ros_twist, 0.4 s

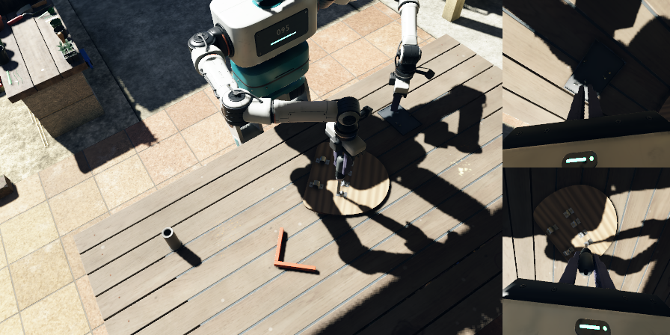R 543 -54 179, 0 -1 -100, 100 -1 0, 31. L 367 350 40, -2 -2 -100, 68 -73 0, 8. Base. Camera 1113 -584 1287, -54 21 -81, 51 85 -12

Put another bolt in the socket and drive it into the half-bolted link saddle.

right_twist: {linear: {x: 0.000, y: 0.000, z: 0.000}, angular: {x: 0.00, y: 0.00, z: 0.00}}
right_gripper: {position: 0.022}
left_twist: {linear: {x: 0.001, y: 0.007, z: -0.034}, angular: {x: 0.00, y: 0.00, z: 0.10}}
left_gripper: {position: 0.009}
cmd_vel: {linear: {x: 0.000, y: 0.000}, angular: {z: 0.000}}
